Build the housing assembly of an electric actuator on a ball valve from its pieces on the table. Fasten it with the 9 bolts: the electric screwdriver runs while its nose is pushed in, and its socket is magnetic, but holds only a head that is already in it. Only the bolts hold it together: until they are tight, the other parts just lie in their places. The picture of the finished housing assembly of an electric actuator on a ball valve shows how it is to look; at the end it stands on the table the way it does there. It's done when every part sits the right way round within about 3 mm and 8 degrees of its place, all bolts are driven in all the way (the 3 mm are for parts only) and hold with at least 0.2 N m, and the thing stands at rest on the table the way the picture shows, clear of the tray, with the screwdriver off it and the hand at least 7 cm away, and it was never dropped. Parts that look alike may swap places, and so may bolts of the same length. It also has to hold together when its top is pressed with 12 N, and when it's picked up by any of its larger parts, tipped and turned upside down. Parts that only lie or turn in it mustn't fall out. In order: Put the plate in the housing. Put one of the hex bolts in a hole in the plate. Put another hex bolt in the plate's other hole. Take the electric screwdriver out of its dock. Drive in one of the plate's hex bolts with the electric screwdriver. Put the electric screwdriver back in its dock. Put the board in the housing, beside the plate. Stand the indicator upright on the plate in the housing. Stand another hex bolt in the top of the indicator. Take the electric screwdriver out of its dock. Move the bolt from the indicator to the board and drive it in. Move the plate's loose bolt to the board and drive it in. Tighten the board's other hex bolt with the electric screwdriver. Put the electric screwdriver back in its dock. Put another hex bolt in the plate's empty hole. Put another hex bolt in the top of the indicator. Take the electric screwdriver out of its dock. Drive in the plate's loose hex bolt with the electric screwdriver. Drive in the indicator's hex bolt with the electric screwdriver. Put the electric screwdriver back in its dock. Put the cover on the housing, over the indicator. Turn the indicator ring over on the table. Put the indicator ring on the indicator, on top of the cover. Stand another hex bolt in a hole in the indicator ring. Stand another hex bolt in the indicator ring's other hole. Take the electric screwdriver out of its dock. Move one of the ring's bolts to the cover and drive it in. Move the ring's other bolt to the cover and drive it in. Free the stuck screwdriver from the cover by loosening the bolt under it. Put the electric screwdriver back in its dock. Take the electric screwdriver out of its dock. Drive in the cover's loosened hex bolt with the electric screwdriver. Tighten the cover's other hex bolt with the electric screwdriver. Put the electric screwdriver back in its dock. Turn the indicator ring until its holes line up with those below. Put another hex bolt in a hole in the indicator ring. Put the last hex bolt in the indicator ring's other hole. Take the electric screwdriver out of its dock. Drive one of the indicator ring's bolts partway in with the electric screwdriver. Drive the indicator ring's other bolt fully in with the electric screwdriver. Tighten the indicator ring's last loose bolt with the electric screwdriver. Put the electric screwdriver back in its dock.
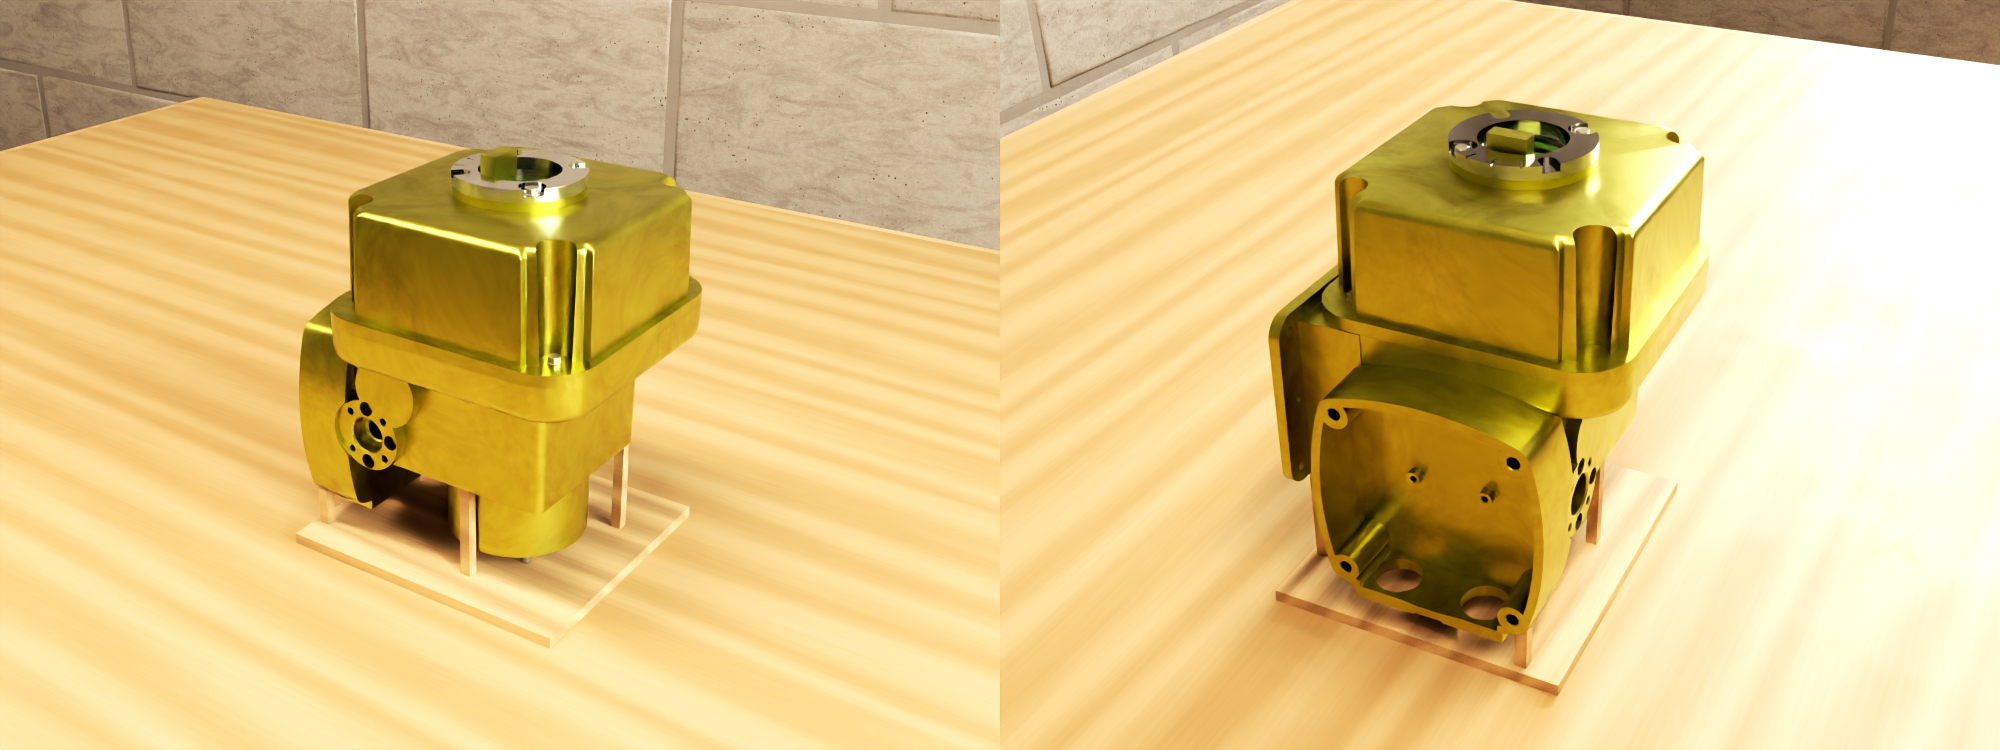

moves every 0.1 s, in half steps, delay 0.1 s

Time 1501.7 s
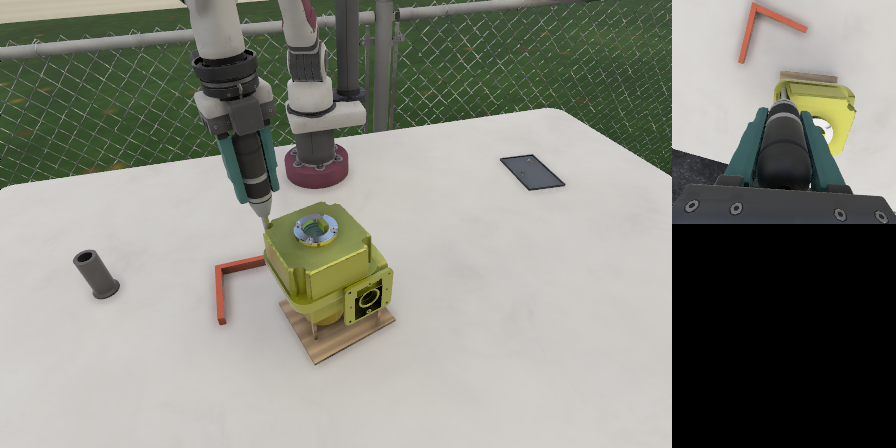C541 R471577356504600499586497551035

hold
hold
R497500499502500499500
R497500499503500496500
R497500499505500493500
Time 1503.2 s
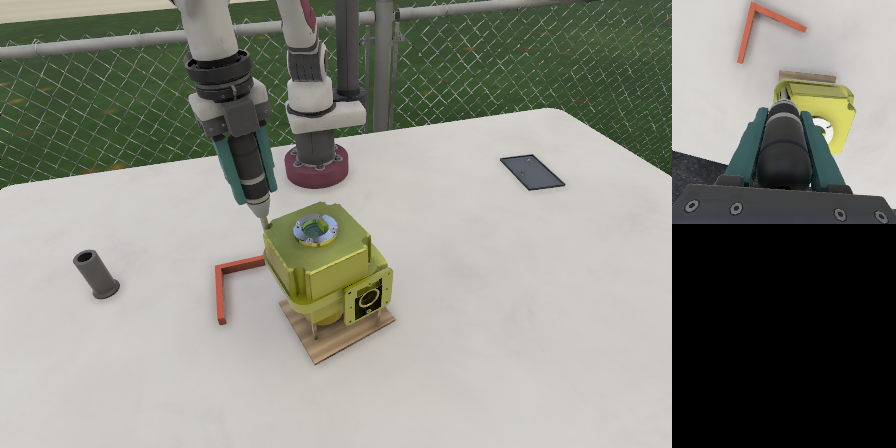C541 R470577356506600500586495551035

R503500501505502493500
hold
R503500501506500490500
hold
R504500503506500490500
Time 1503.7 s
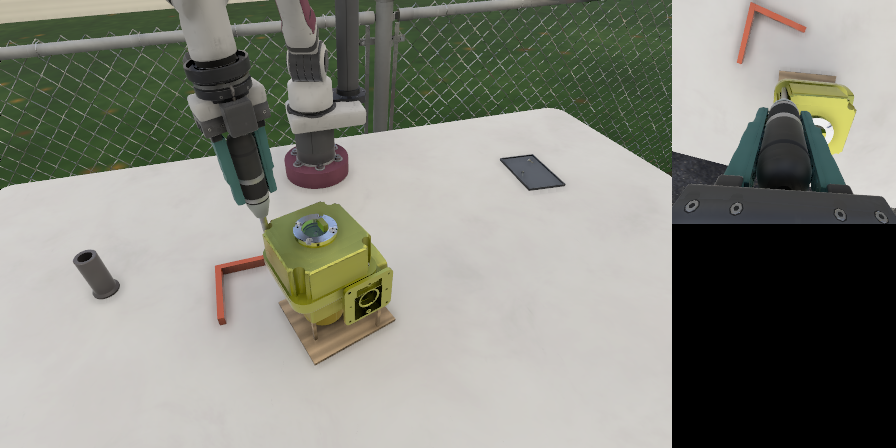C541 R470577356506600500586494550035

hold
hold
hold
hold
hold
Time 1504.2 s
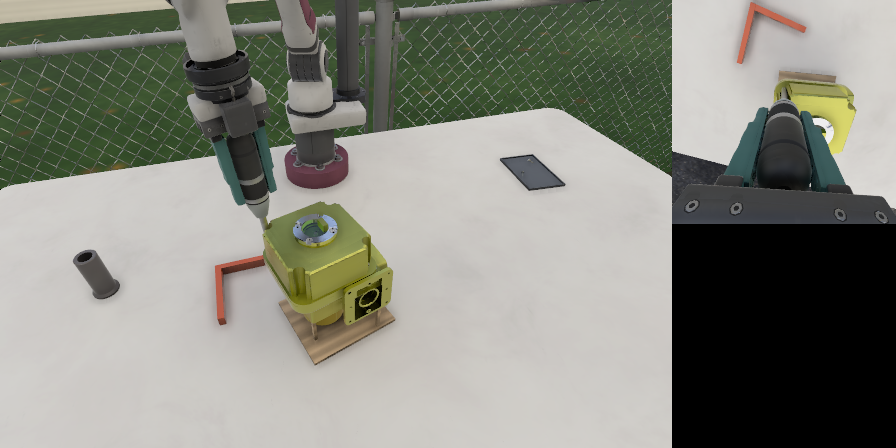C541 R470577356506600500586494550035

hold
hold
hold
hold
hold
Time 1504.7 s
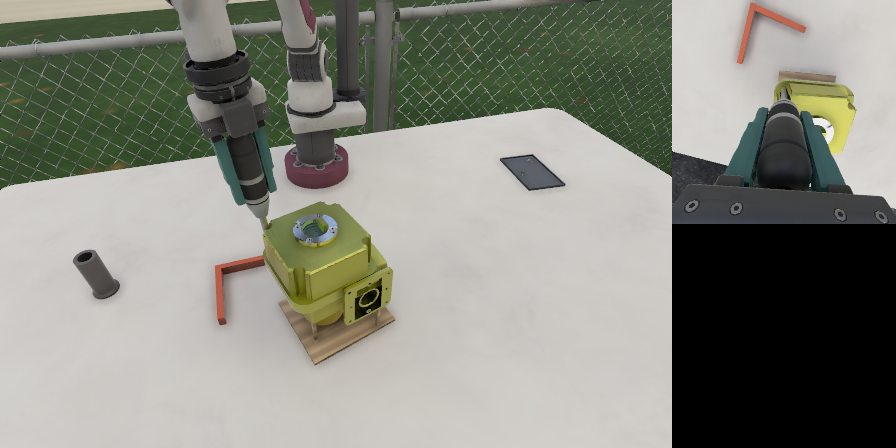C541 R470577356507600500586494550035

R504500503507500487500
R504500503509500486500
R506500503509500486500
R507500505509500486500
hold
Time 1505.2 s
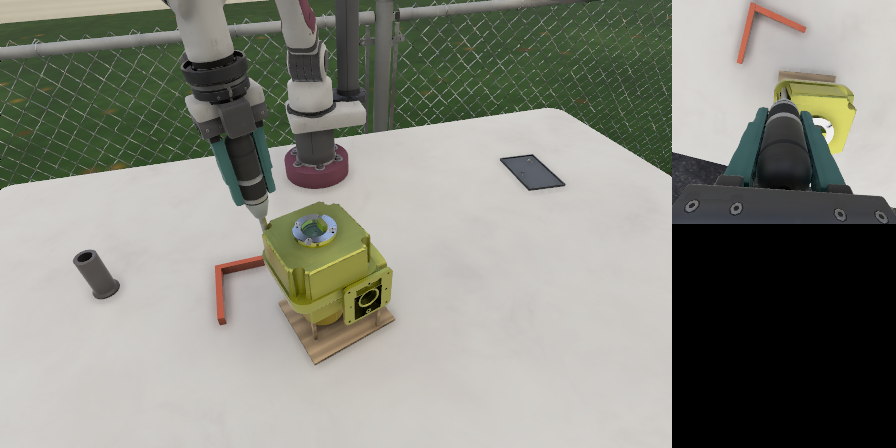C541 R470577356507600501586494550035

hold
hold
hold
hold
hold
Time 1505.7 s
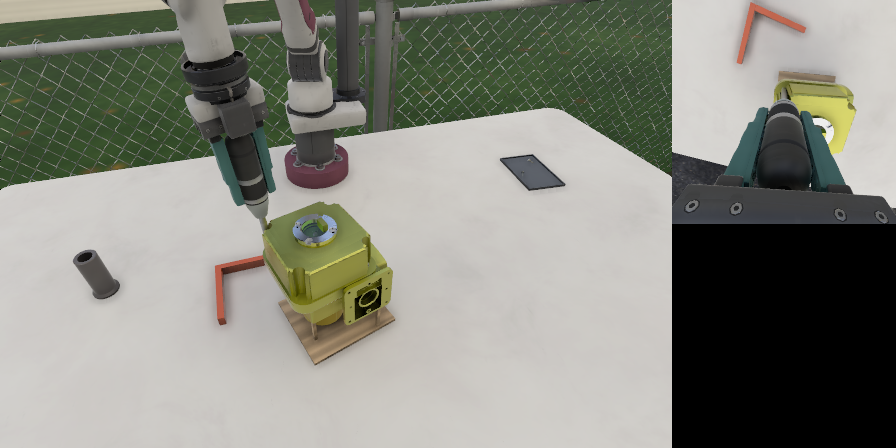C541 R470577356507600501586494550035

hold
hold
hold
hold
R506502503
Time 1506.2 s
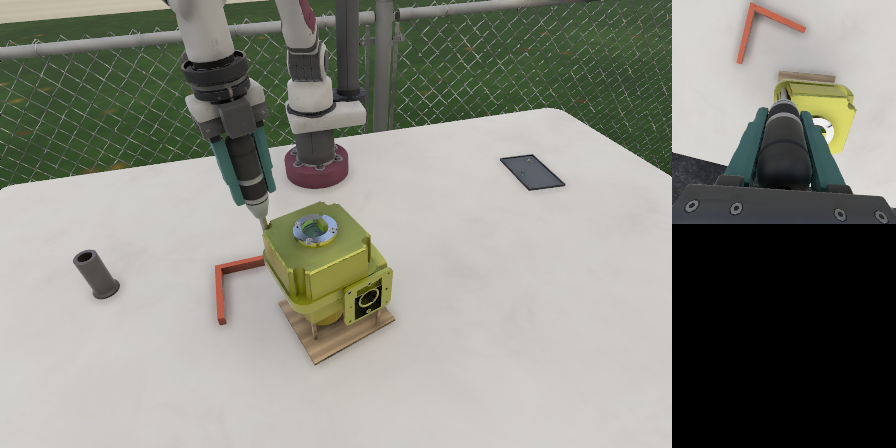C541 R470577356507600501586494550035

R506504503
R506506503
R507508505508500485500
R507508505
R507510505
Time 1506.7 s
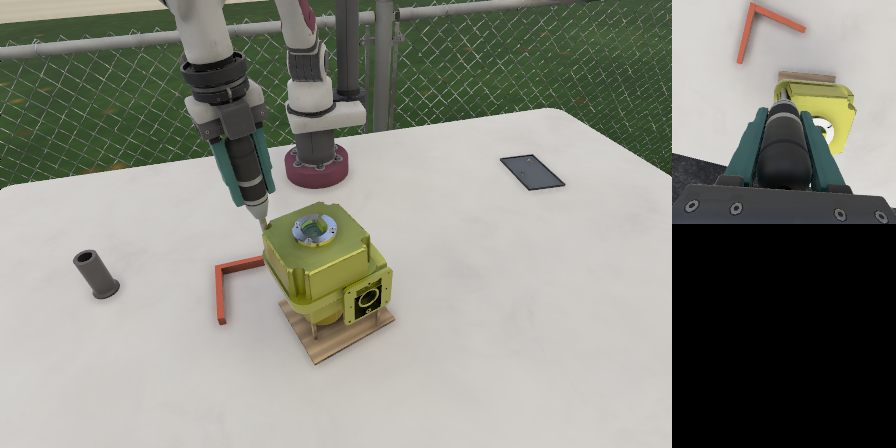C541 R469578356507600501586493550035

hold
R507510505
R507510505
hold
hold
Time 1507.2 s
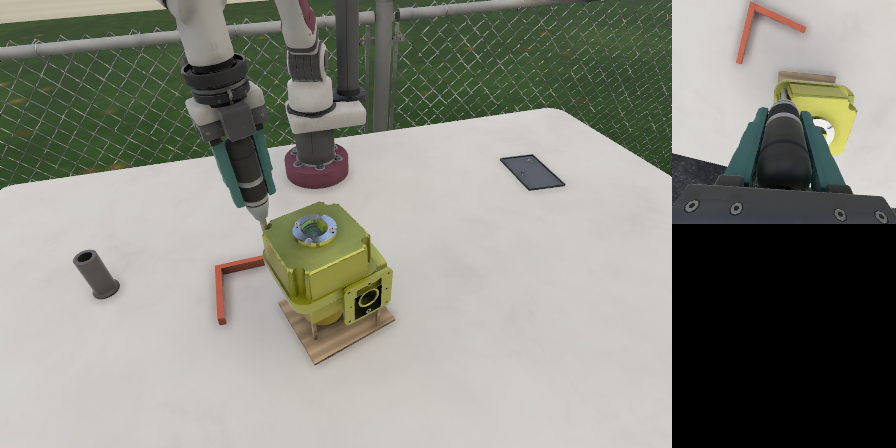C541 R469578356508600501586493550035

hold
hold
hold
hold
hold
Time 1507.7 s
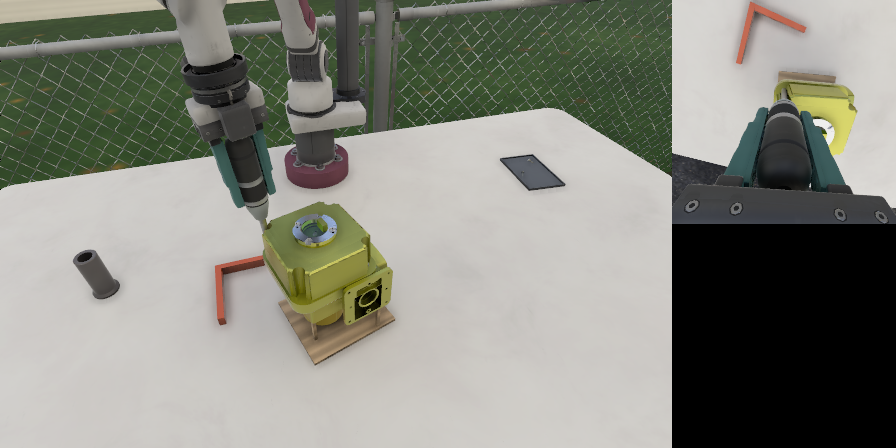C541 R469578356507600501586493550035

hold
hold
R507508505507500487500
R507506505506500490500
R506504503505500493500
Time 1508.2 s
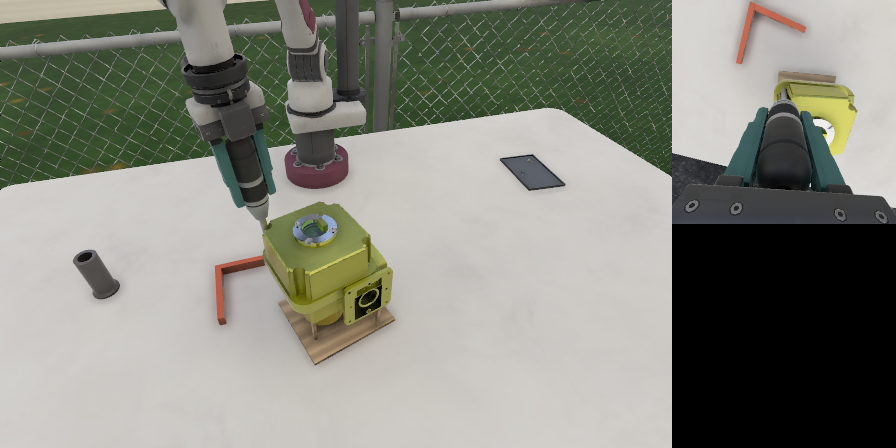C541 R470578356507600500586494550035

R505504504503500494500
R505504504502500495500
R505502504501500497500
R504502503502500499500
R504500503500500500500
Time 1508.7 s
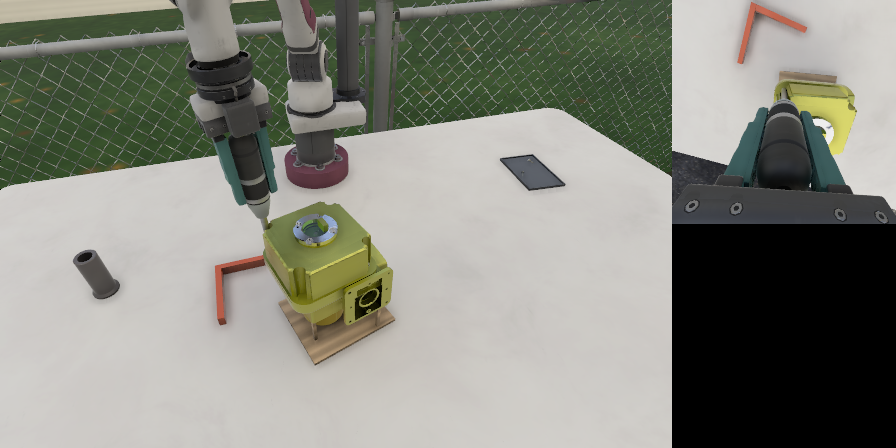C541 R470578356505600499586496550035

R504500503498500501500
R504500503499500503500
R503500501
hold
hold
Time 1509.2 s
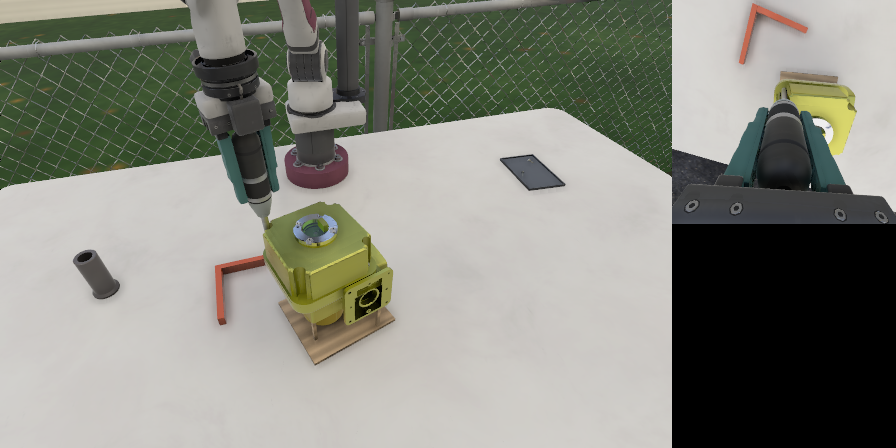C541 R471577356503600499586498550035

hold
hold
hold
R501498502
R500496500
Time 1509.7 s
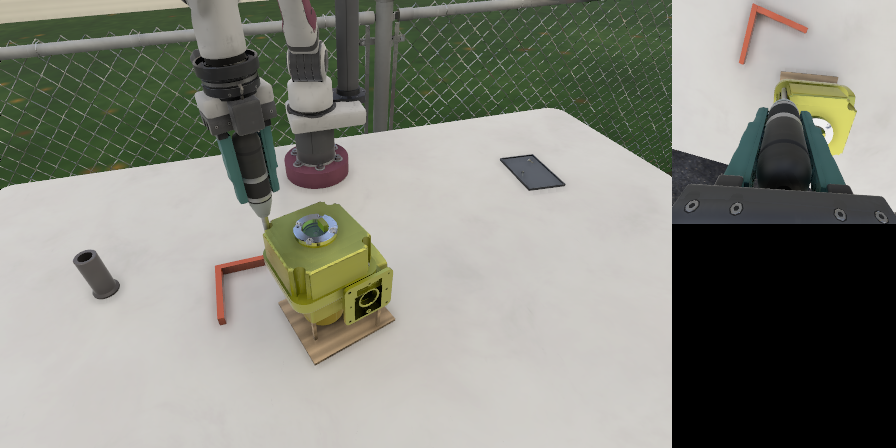C541 R471577356503600499586498550035

R500494500
hold
R501494502
hold
hold
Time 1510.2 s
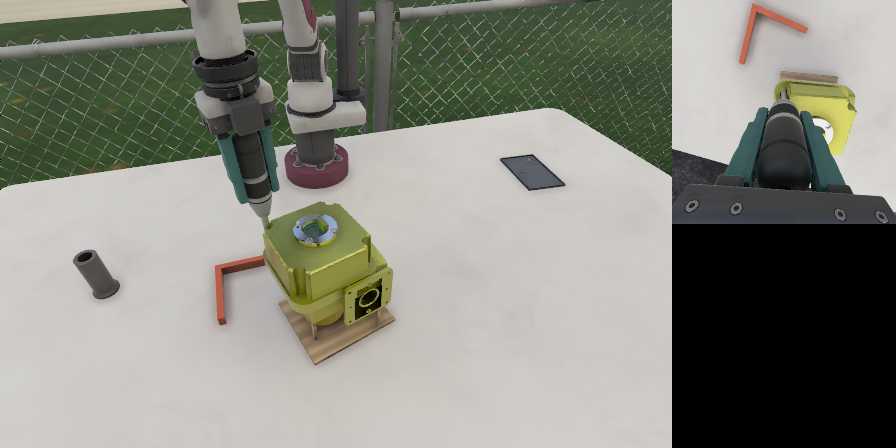C541 R471577356503600499586498550035

hold
hold
hold
hold
hold
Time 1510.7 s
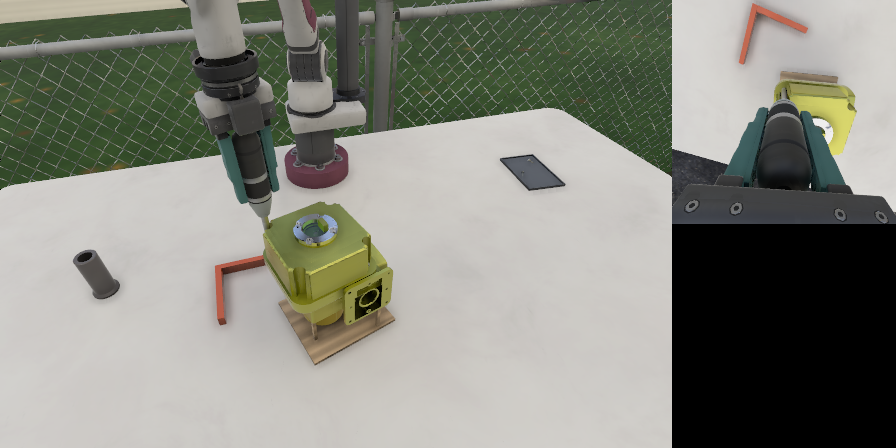C541 R471577356504600499586498550035

hold
hold
hold
R501498502
hold
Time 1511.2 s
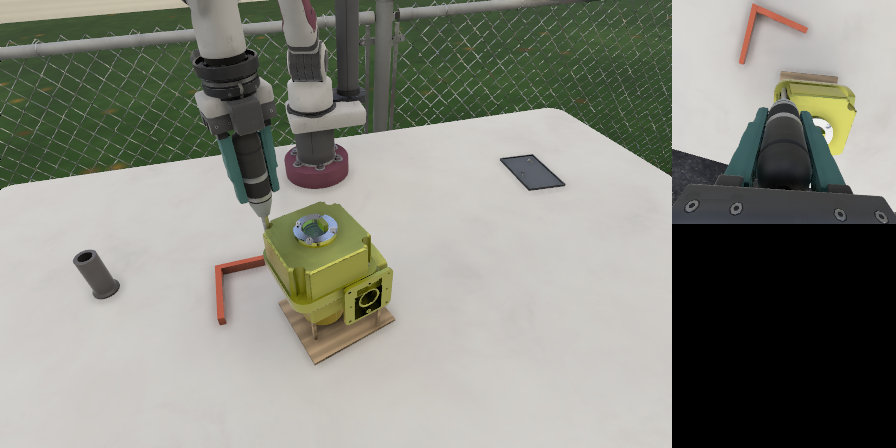C541 R471577356503600499586498550035

R501500502
hold
hold
R501500502500500500500
hold
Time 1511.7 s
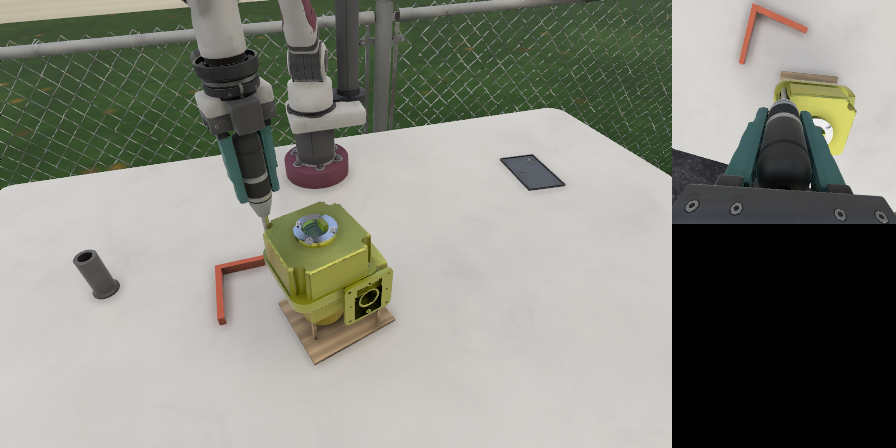C541 R471577356503600499586498550035

hold
R500500500500514500500
R498500501502548499500
R498498501502578499500
R498498501503590501500
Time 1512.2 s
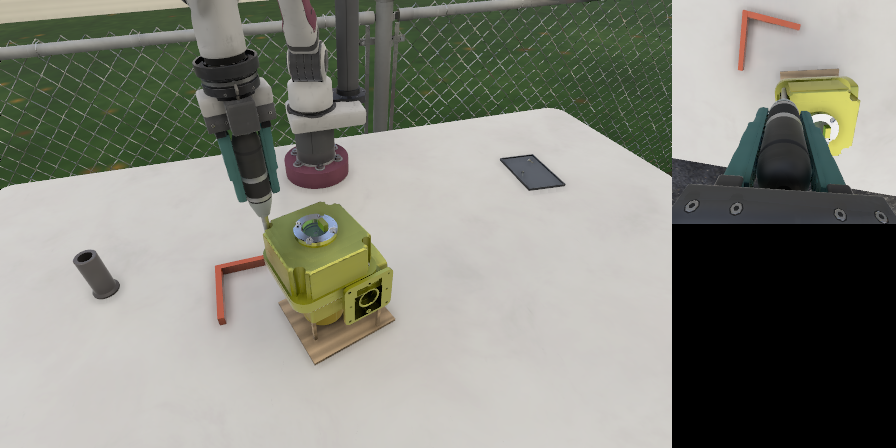C541 R471577356504600499598497522035

R501498502503594501500
R501498502503594501500
R500498500503592501500
R498498501504592500500
R498498501504592500500
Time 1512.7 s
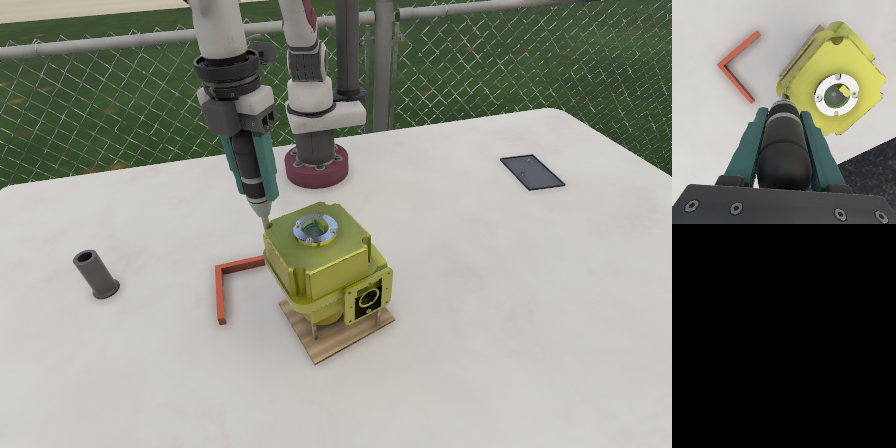C541 R470577356503600499581497441035

R499498503503592501500
R499498503503592501500
R501498502504592500500
R501498502504592500500
R501498502504592500500
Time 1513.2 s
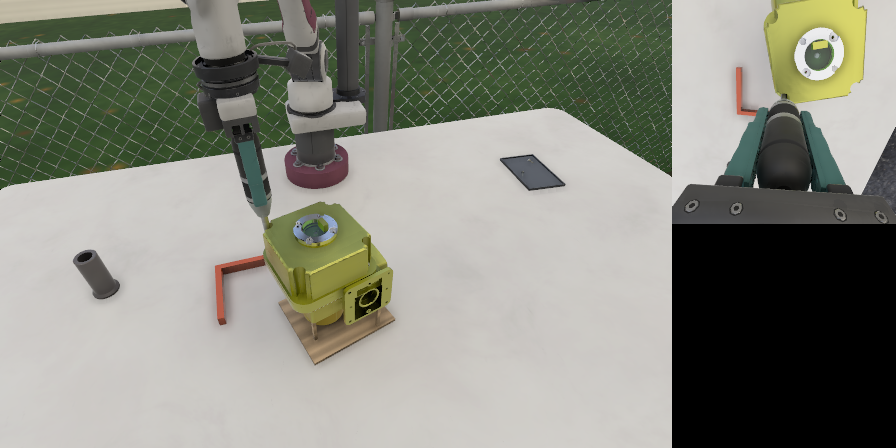C541 R470577357503600499511499401035

R501498502504578498500
R501498502504544498500
R501498502502514499500
hold
hold
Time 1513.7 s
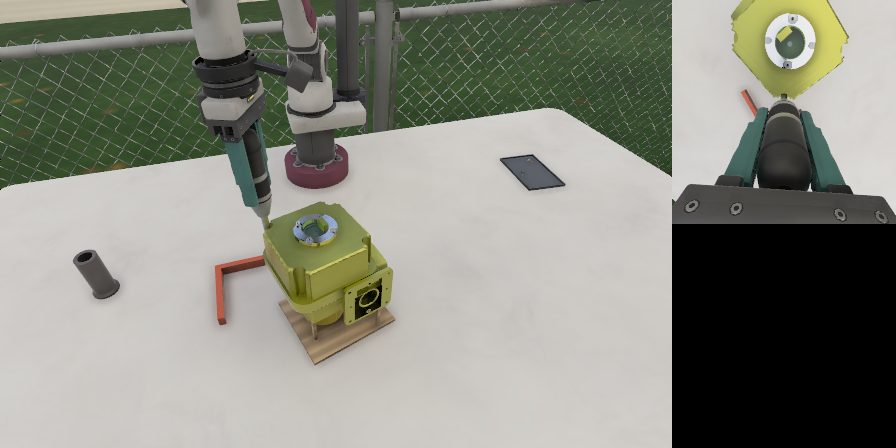C541 R470577357503600500474500403035

hold
hold
hold
hold
R501498502506500499500
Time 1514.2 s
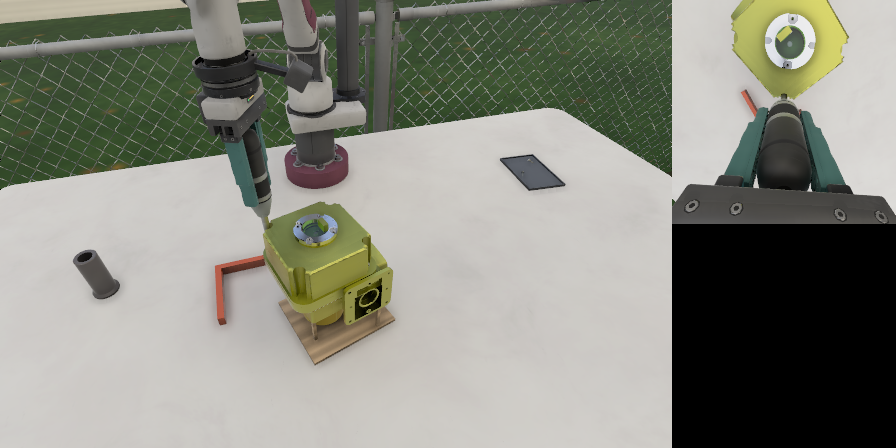C541 R470577357503600500474500403035

R501498502510500497500
R500500500512500496500
R501500502514500497500
R501500502
hold
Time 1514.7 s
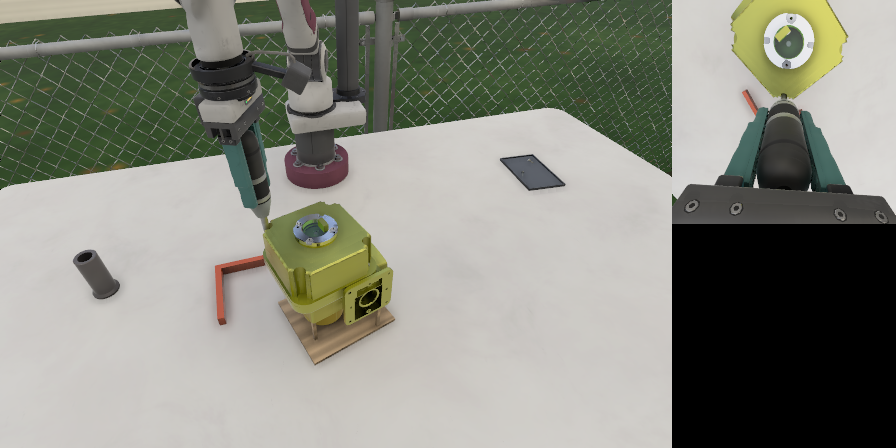C541 R470577356503600502474503404035

R501502506512498496500
hold
hold
hold
hold
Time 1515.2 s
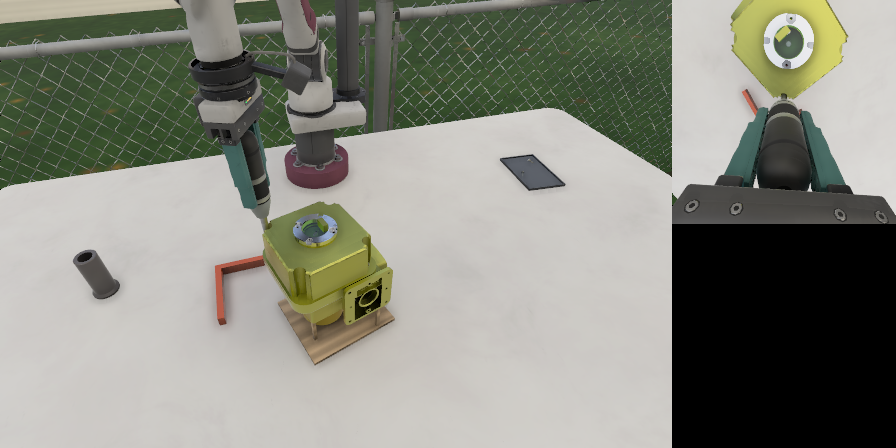C541 R470577356503600502474502403035

R503500505512500496500
hold
hold
R502502508
hold
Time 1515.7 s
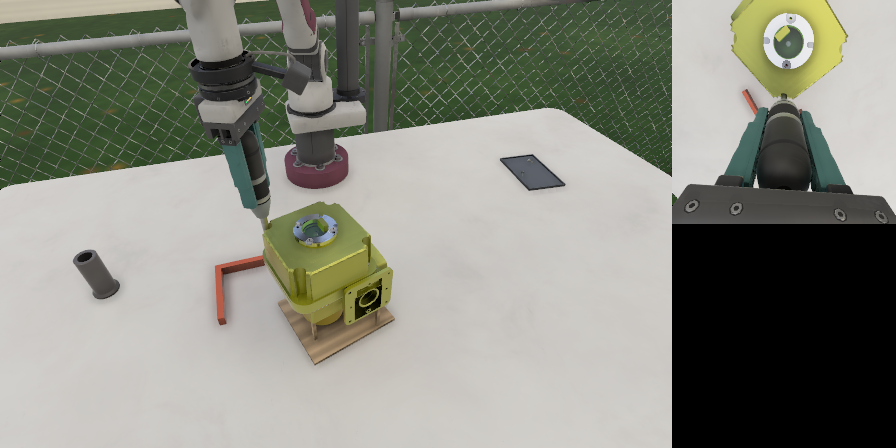C541 R470577356503600502474503403035

hold
R504502507510500497500
R502502508507500496500
R504502507505498497500
hold
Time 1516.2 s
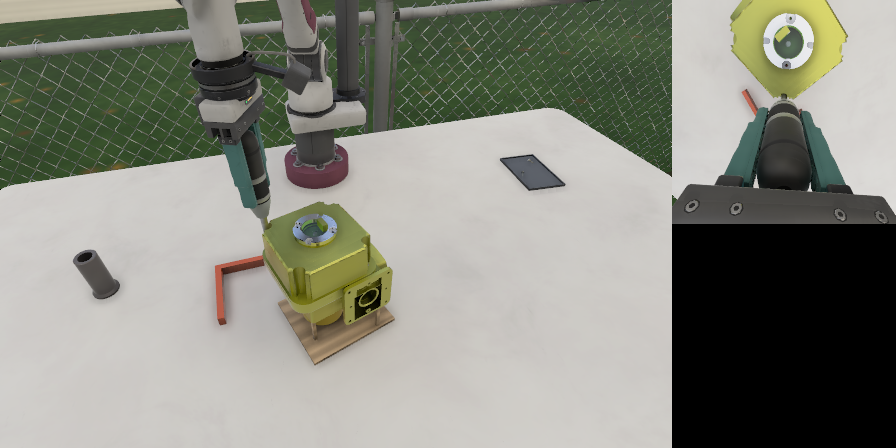C541 R470577356503600501474501403035

R505500504505500497500
R505500504504500498500
hold
R504500503502500499500
hold
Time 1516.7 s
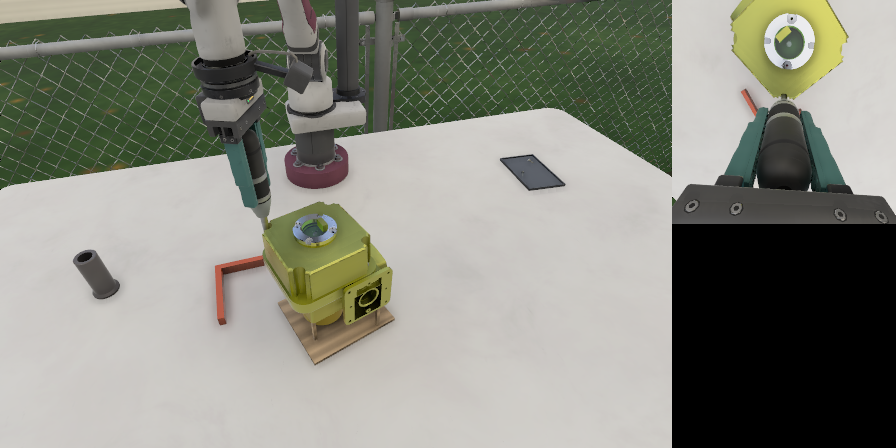C541 R470577356502600500474500403035

hold
hold
hold
hold
hold
